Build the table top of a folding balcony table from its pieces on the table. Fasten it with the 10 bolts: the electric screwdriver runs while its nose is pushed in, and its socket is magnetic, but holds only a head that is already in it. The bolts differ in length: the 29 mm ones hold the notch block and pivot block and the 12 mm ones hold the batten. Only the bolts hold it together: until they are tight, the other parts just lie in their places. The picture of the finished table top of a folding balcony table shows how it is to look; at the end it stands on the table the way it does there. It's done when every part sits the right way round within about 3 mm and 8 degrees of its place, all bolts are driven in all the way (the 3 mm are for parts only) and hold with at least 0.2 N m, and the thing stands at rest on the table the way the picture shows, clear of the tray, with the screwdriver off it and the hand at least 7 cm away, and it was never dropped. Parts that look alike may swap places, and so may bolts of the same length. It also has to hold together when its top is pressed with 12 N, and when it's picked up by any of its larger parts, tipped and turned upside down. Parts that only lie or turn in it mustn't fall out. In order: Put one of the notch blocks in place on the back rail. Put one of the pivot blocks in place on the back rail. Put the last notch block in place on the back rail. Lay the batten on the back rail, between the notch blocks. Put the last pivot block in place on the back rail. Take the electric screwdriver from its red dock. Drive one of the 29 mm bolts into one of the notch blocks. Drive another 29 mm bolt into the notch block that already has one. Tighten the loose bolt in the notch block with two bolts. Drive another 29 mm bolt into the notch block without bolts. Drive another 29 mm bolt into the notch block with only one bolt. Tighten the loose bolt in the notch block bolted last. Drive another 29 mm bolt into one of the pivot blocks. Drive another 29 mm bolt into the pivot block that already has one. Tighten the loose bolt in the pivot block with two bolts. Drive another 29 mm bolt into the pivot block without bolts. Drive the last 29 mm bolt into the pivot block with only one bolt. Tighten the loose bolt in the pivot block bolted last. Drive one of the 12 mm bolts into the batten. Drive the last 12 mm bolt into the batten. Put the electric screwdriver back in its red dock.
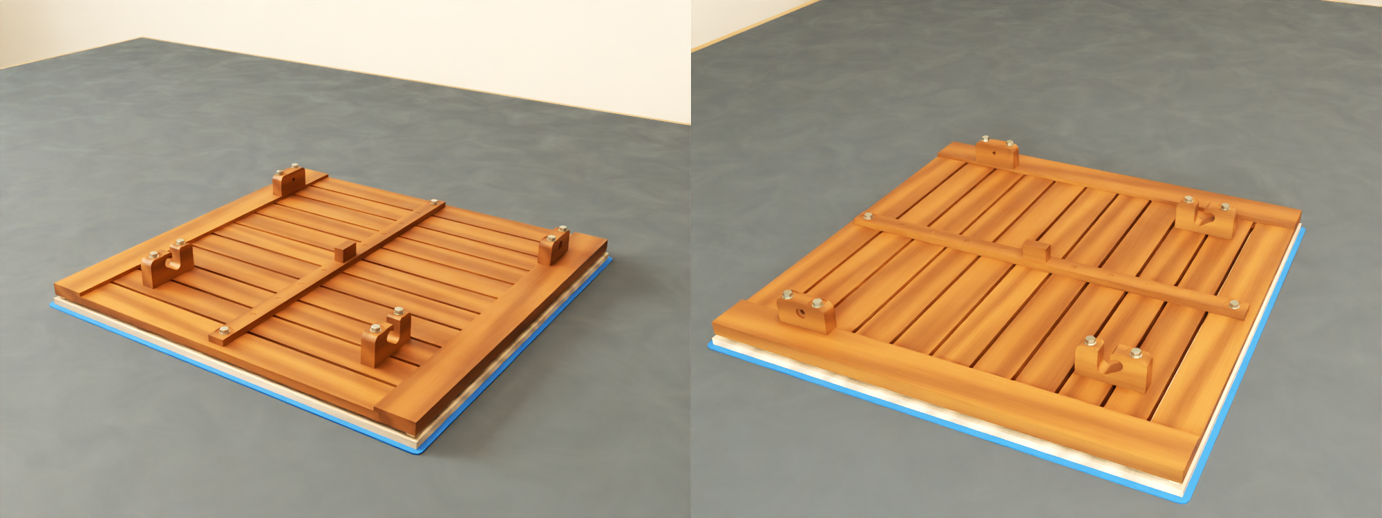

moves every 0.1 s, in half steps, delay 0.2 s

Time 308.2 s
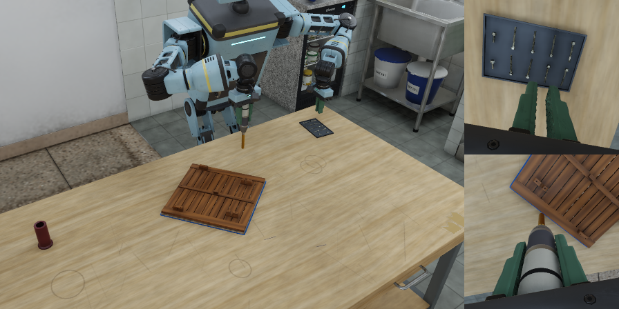C535 R517719615501600500417500444031e441681613 L609769724501600500458500591012e639688791

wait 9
R503498503 L501506501
R507498505 L504512504
R511498506 L507520510
R511498506 L508526515500498500500
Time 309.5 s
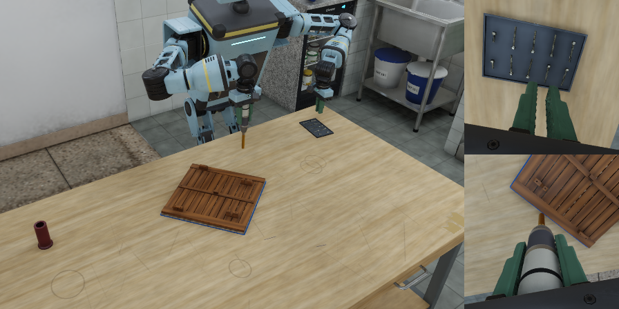C535 R517719615501600500417500444031e442681613 L609770724501600500458501591012e639688791

R508496506500498500500 L506526513
R507496505 L507520510
R507498502 L503512506
R503498500
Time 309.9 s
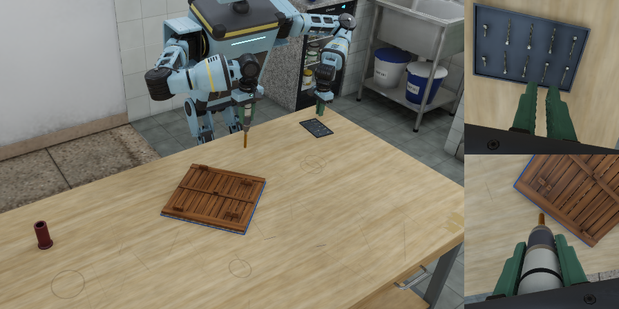C535 R519719616500600500418500443031e444681612 L611775727501600500457500590012e639689792

hold
L500500500
hold
hold
hold
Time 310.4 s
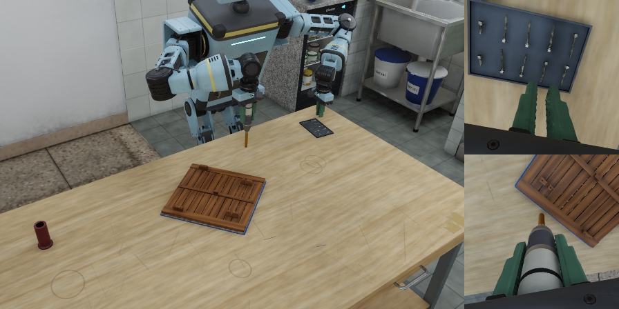C535 R520719616501600500418500443031e444681612 L611776727501600500457501590012e639689792

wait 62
L501508501
L500516503
L499524501
L497528500
L496526501
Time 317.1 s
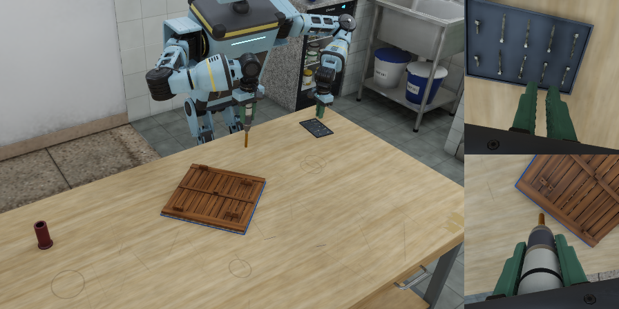C535 R520719616501600500418500443031e444681612 L611780727501600500457501590012e639690791

L497520500
L500512500
hold
hold
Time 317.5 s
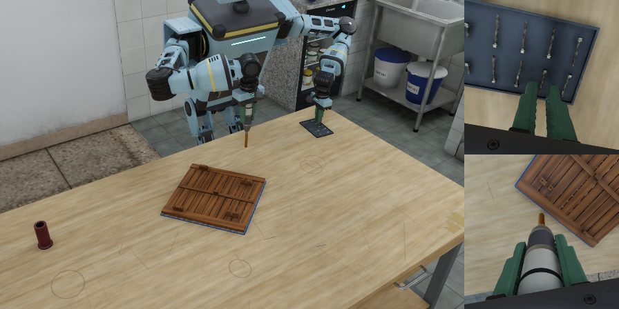C535 R520719616500600500418500443031e444681612 L610783727501600500457500590012e639692790

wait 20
L497500500
L496502498
L496504498
L497504497
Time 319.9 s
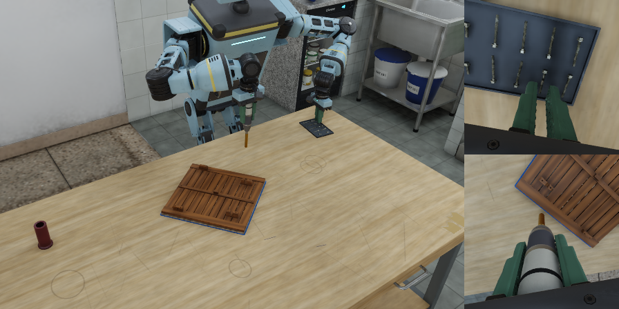C535 R520719616501600500418500443031e444681612 L610783727501600500457501590012e639692789

L497504497
L497504497
L496506498
L497506500
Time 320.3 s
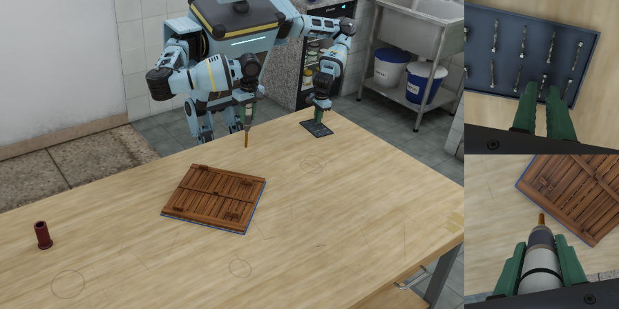C535 R520719616500600500418500443031e444681612 L609784727501600500457500590012e639693788

L499506501
L501506501
L500506500501500501500
L500504500
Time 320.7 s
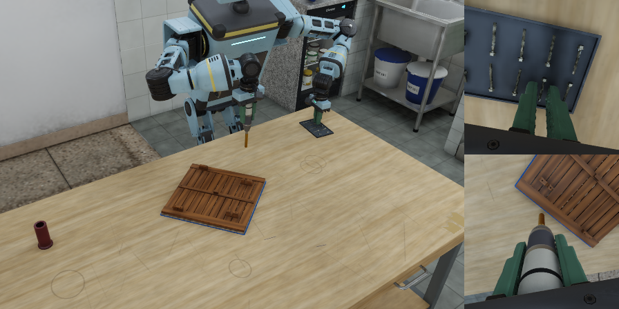C535 R520719616501600500418500443031e444681612 L609786727501600500457501590012e639694788

L500504500
L500504500
L500504500
L500504500
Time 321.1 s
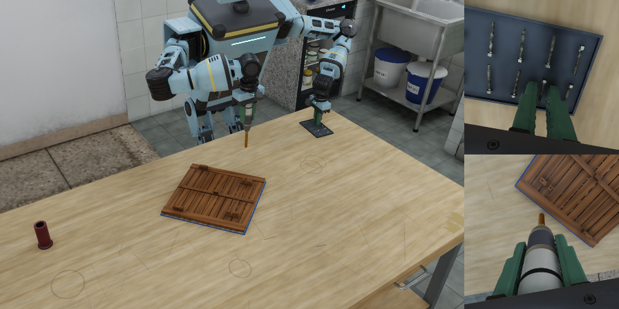C535 R520719616501600500418500443031e444681612 L609787727500600500457500590012e639694787

L500500500
hold
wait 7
L500500500500500500488
hold
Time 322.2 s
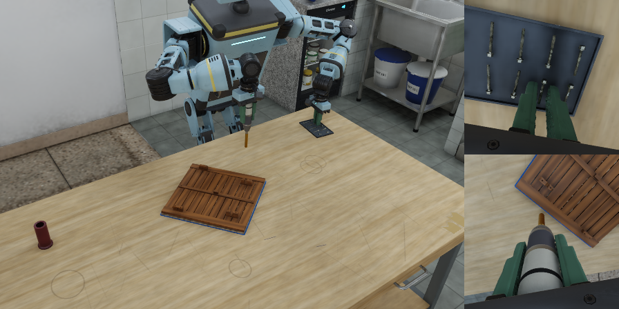C535 R520719616501600500418500443031e444681612 L609787727500600500457500590012e639694787

L500502500
hold
hold
hold
hold
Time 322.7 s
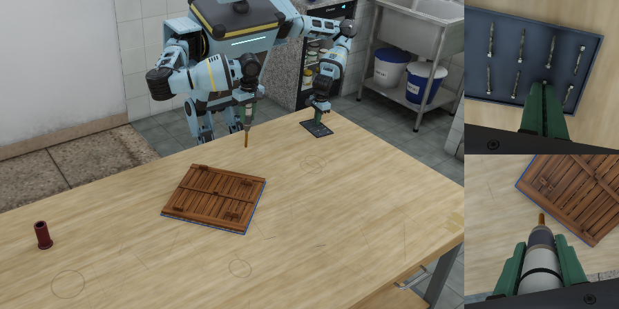C535 R520719616501600500418500443031e444681612 L609787727500600500457500590002e639694787

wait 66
R501498501 L499494499
R504496504 L499482499
R509496508 L491468487496500504500
R513496512 L480458472491498511500
R519496515 L467458449485496522500
R523494517 L456462427478494533500
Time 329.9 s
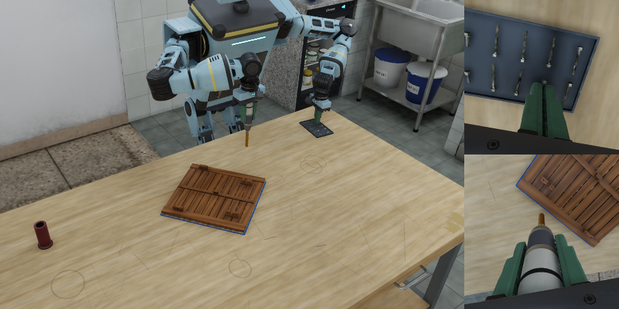C535 R521719617501600500418500443031e446681612 L607782725498600498457501590002e639693788

R526494517e527488497 L444470411474494540500
R526494517e523476498 L436474402472494541500
R524494518 L435474397471494542500
R524494518 L436472396471494542500
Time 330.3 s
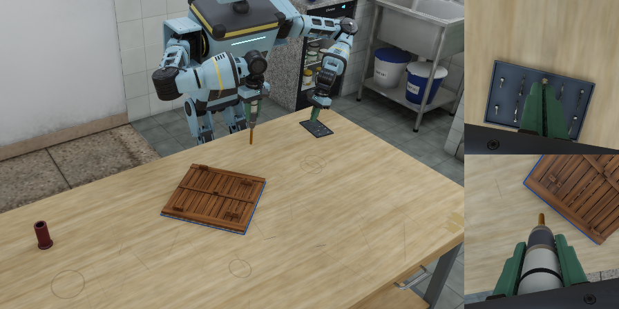C535 R526718621500600500418500443031e451678611 L597774708474595482453504588002e641694783

R523496520 L435472400472494544500e503526449
R523494520 L435472403472494544500
R522494518 L439472405472494544500
R522494518e523490501 L440472406472496544500
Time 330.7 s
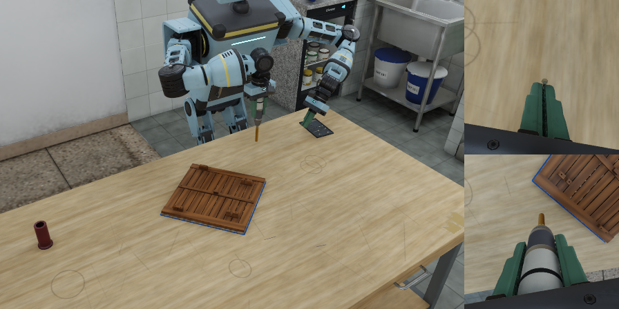C535 R532717626500600500418500443031e457677611 L582767684445573460447506584002e641700772

R523494520 L443472406473496545500
R523496520 L444476405473496545500
R523498520 L444476408475496544500
R523498520 L441472410475496544500
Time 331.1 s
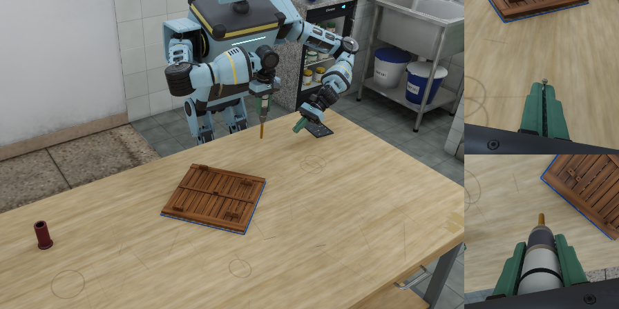C535 R536716629500600500418500443031e463676612 L571762666429547448443504582002e636715761

R523498520 L440474415478496538500
R523498520 L441482422481498530500
R524500518 L445488436488500519500
R522504515 L452496452495498510500
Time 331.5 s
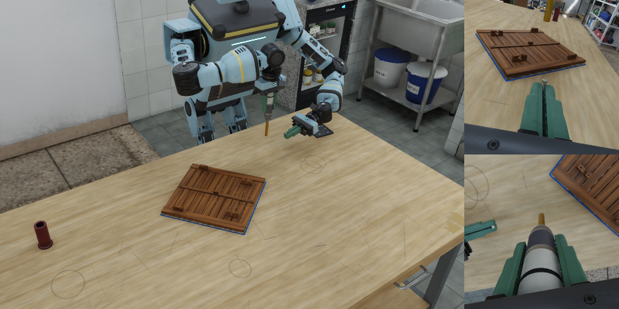C535 R542716634500600500418500443031e469676613 L557756644420512441441501581002e621735750

R520506514 L464500468498498504500
R518508514 L476502482
R513506512 L488502489
R509504508
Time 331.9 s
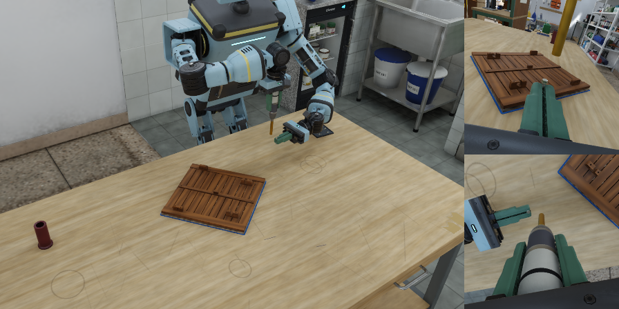C535 R546717637500600500418500443031e474676614 L549755637420506440440500580002e614739742

R505502506
hold
hold
hold
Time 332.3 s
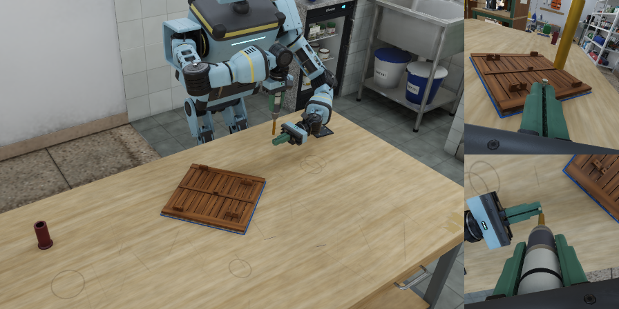C535 R548718639500600500418500443031e475677614 L548755636420506440440500580002e614739742

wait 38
R501500499
R503502497
R503506495
R505508493
R505508493
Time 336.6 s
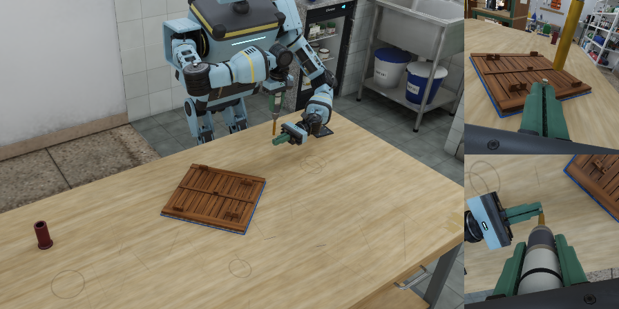C535 R548719638500600500418500443031e476677614 L548755636420506440440500580002e614739742

R503506495
R502504496 L500498500
R502506496
R502506496
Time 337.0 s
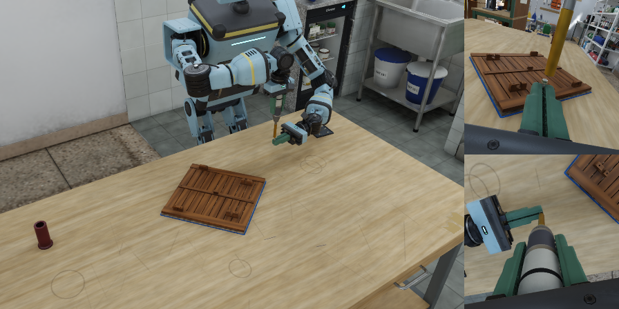C535 R549721637500600500418500443031e476678614 L548755636420506440440500580002e614739742

R503504497
R501502499
R501502501
R501502504
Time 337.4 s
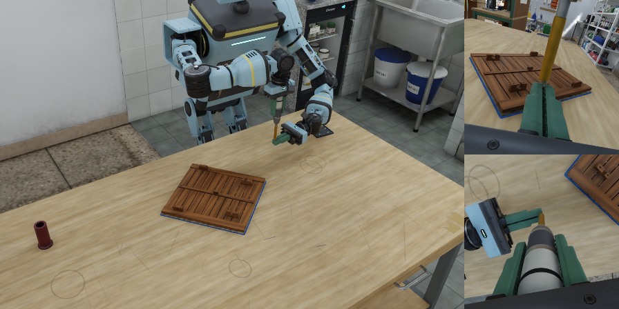C535 R550722636500600500418500443031e476679614 L548755636420506440440500580002e614739742

R498500507
R497500505
R494500503
R494502500
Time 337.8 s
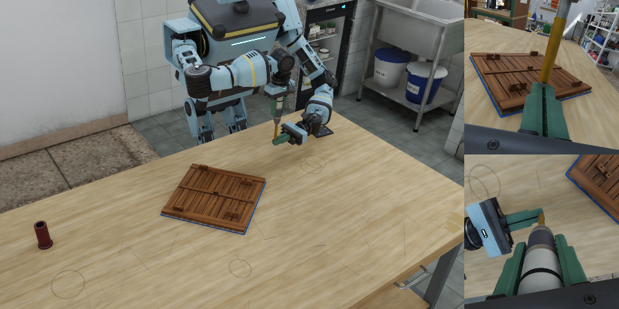C535 R549722637501600500418500443031e476679614 L548755636420507440440500580002e614739742

R496502498
R499500496
R502502496
R504502496
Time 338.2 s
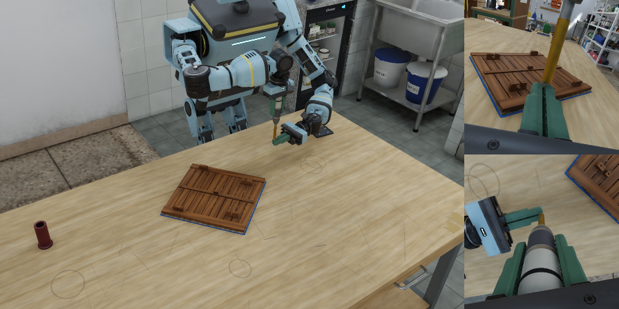C535 R549722637501600500418501443031e475679614 L548755636420507440440500580002e614739742

R506502500
R504502504
hold
R498504504
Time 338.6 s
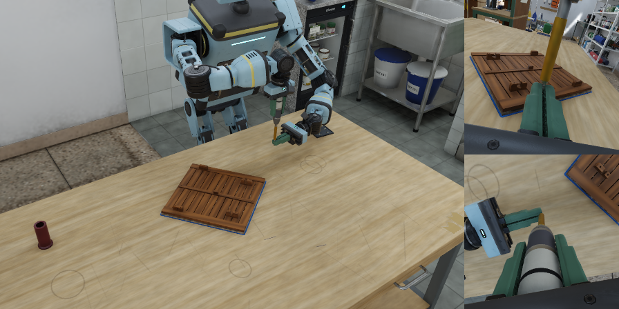C535 R550722636500600500418500443031e476679614 L548755636420507440440500580002e614739742

hold
R496504501
R497502500
R496502498
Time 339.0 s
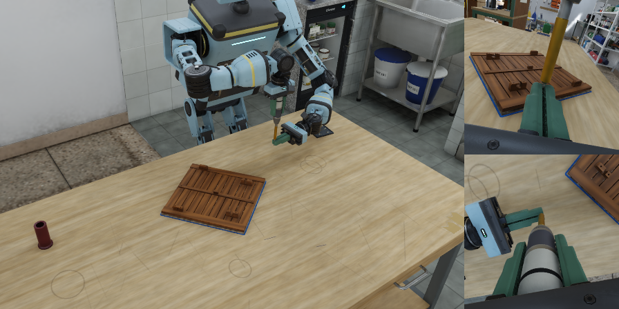C535 R549723637500600499418500443031e476679614 L548756636420507440440500580002e614739742

R497502497
R500504497
R503506500
R503508503
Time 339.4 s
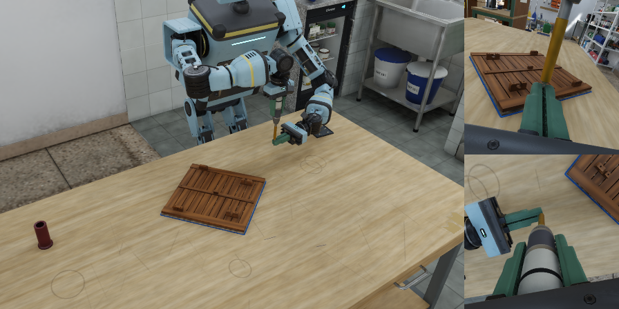C535 R549723636501600500418501443031e475679614 L548755636420507440440500580002e614739742

R503510503
R501510501
R500510503
R500510503
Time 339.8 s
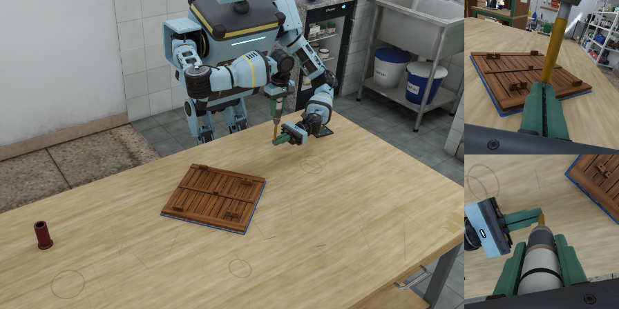C535 R549723637500600500418500443031e476679614 L549756636420507440440500580000e614739742

R501510501
R501510501
R500508500
R500506500
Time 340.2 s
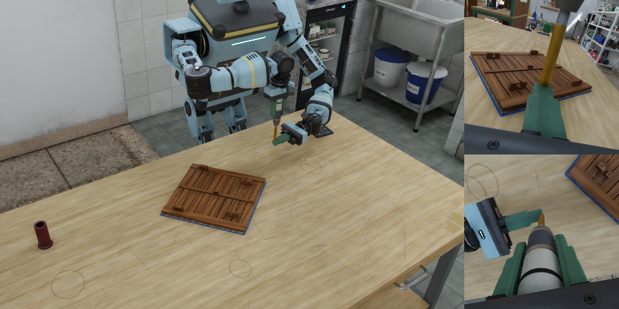C535 R549725637500600499418499443031e476680614 L548756636420507440440500580000e614739742

R500502500
R500498500
L500496500
hold
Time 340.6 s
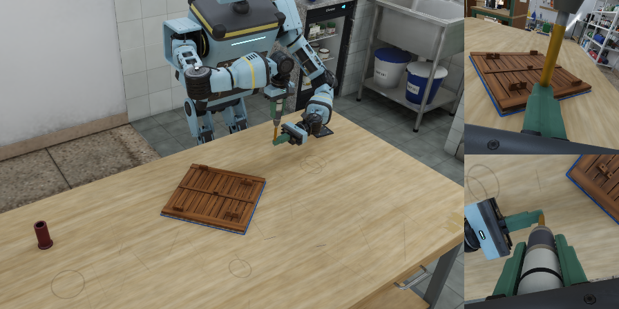C535 R549724637500600499418500443031e476680614 L548756636420507441440500580000e614739742

hold
hold
hold
hold
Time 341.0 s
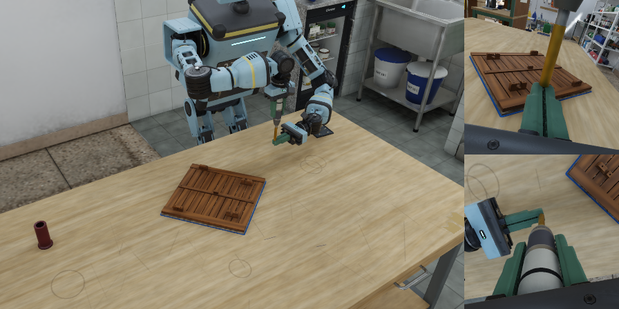C535 R550724637500600500418500443031e476680614 L548756636420507440440500580002e614739742

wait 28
L500498500500500500515
L500498500500500500510
hold
R500498500
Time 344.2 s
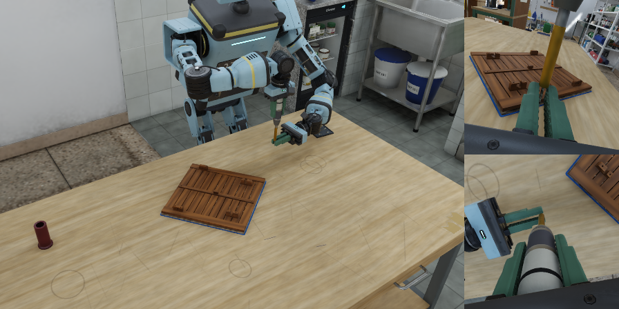C535 R550725637500600500418500443031e476680614 L548755636420507440440500580013e614739742

hold
L508502506
L518502511
L533502522
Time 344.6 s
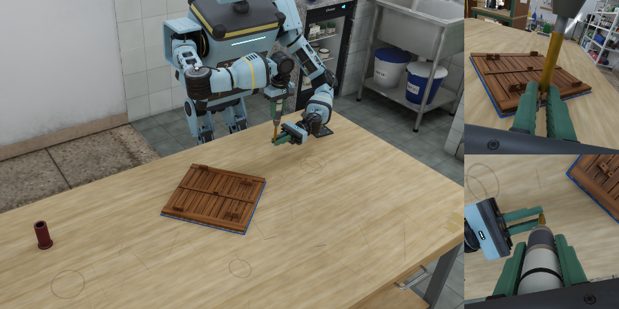C535 R549725637500600500418500443031e476680614 L549755637420507440440500580012e614739742

L548502535e525488537
R499496499 L558500553503502495500
R495494497 L566502567508502485500
R485496486 L562508581514500474500
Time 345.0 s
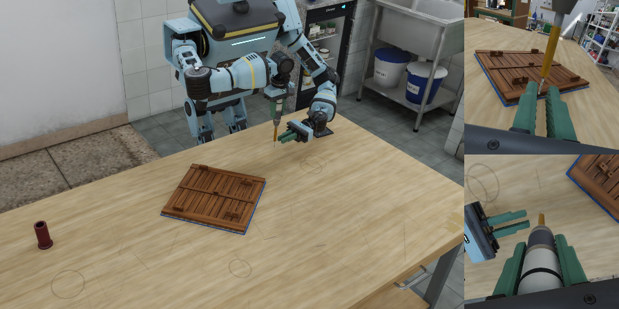C535 R549725637500600500418500443031e476680614 L558755644420509441440500580012e620736750

R472500472 L554518594517502466500
R454504458 L550524600523502460500
R441508446 L547526603525502456500
R431514438 L547524603525504456500
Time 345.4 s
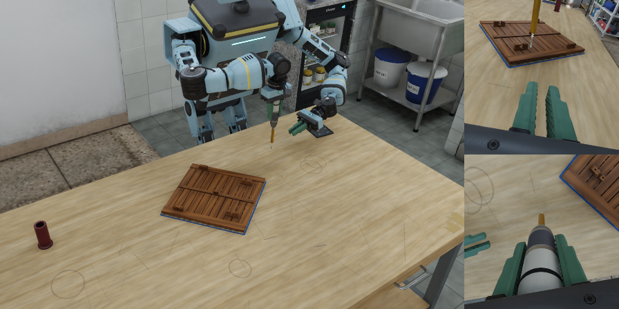C535 R542725630501600500418500443031e469681612 L572759666427540445441504581012e634719765

R427518434e417504497 L547522603528506456500
R430518434 L550522600528506456500
R436518437 L554522596527506455500
R445522447 L553526595528506456500
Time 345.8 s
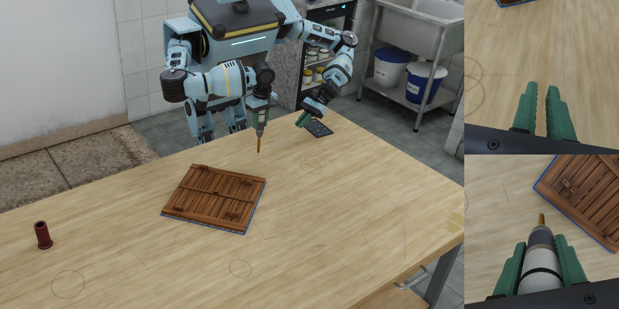C535 R527729615501600500418501443031e451682612 L582764688443571458446507584012e640700778

R454524455 L554528596528506456500
R469528469 L557528599528506456500
R483532481497500500500 L558526604529506455500
R492526491 L558524604531506456500
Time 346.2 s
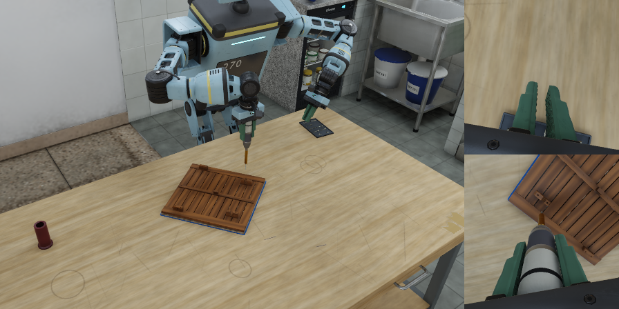C535 R519734607501600500418501443031e441685613 L593769707465590473451506587012e639693789

R497518497 L557522602531508459500
R500508500 L549526588526506466500
L537532569520504474500
L523538541514504482500
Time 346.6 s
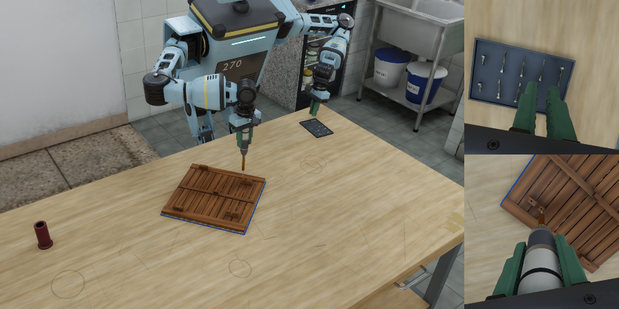C535 R518739606501600499418500443031e440686613 L604774728492600494456502590012e637690797

L512542519e505510485
L503536506
L500524500500500497500
L500512500
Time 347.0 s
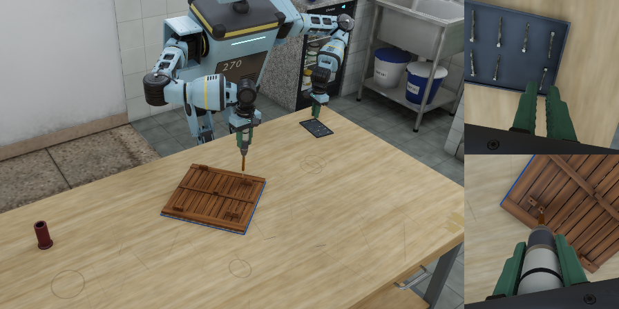C535 R518739606501600499418500443031e440687613 L607782734500600500457500590012e637691795

L500504500
hold
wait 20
R501502499
R503504497
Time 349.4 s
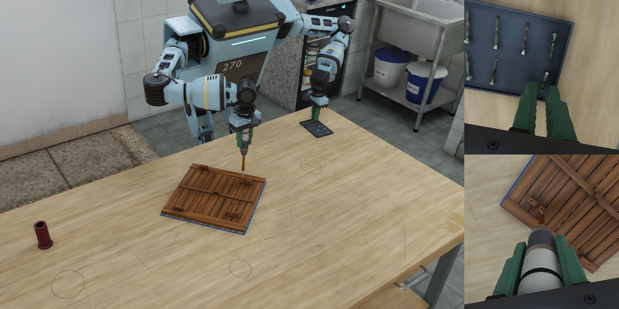C535 R518739606501600499418500443031e440687613 L607784734501600500457500590012e637692794

R503506497
R503506497
R501506499
R499504499
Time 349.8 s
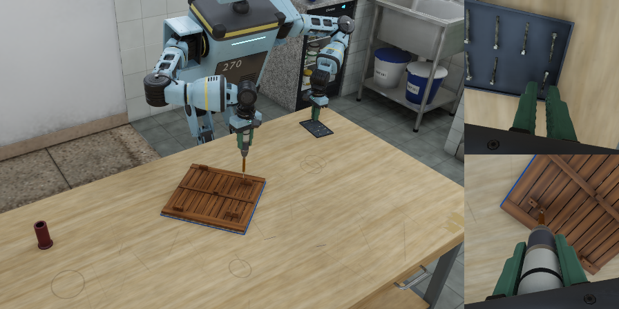C535 R518741605501600499418500443031e441687613 L607784734501600500457500590012e637692794

R499502499
R499504499
R501504499
R500504500
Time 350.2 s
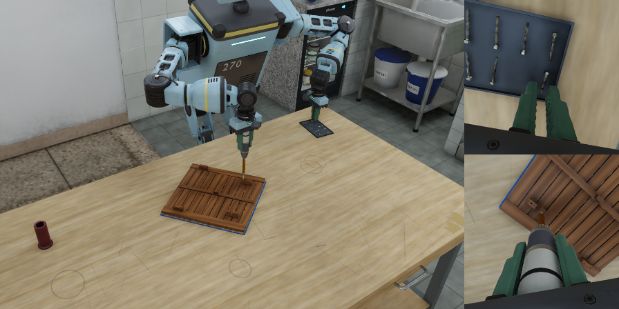C535 R518742605501600499418500443031e440688613 L607784734501600500457500590012e637692794

R500504500
R499508501
R501508501
R501508501
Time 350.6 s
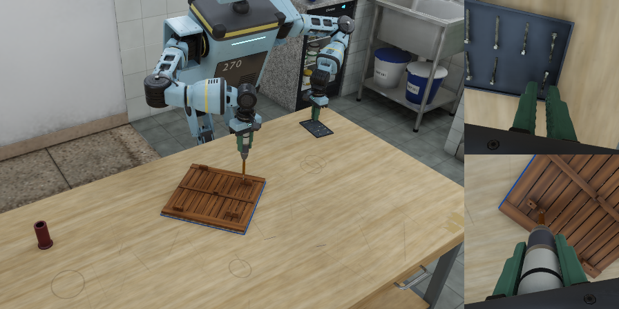C535 R518743605501600499418500443031e440689613 L607784734501600500457500590012e637692794

R501506501e501496499
R501506501
R500506500
R500506497
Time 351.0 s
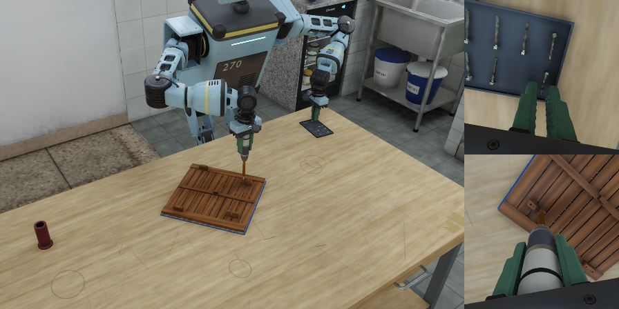C535 R518745605501600499418500443031e441689613 L607784734501600500457500590012e637692794

R499506499
R500504500
R500502500
R500502500
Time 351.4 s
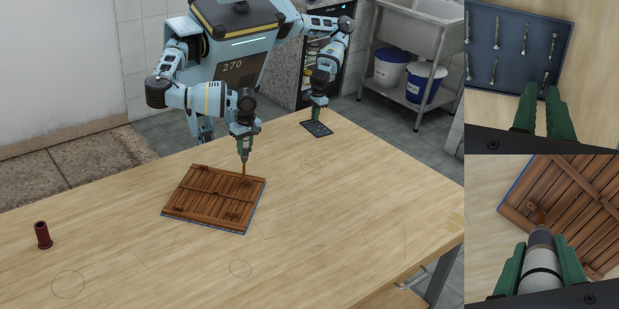C535 R518747605501600499418500443031e441689613 L607784734501600500457500590012e637692794

R500504503
R501504501
R500498500
hold
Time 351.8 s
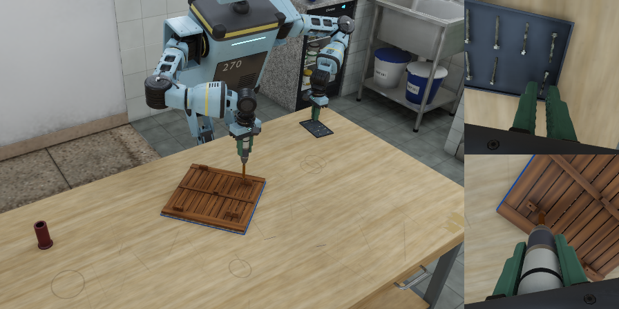C535 R518747605501600499418500443031e441689613 L607784734501600500457500590012e637692794

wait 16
R500500500
hold
R501502501
hold
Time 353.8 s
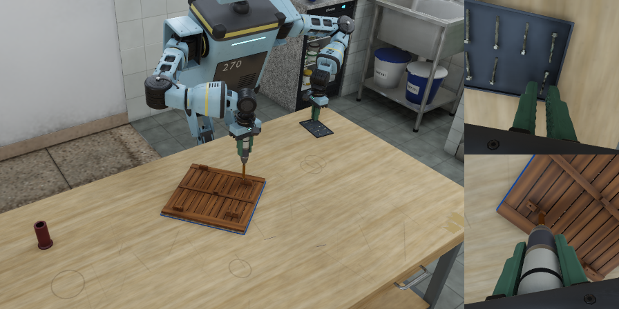C535 R518747605501600499418500443031e441689613 L607784734501600500457500590012e637692794

R500500503
hold
R499500501
R497500500
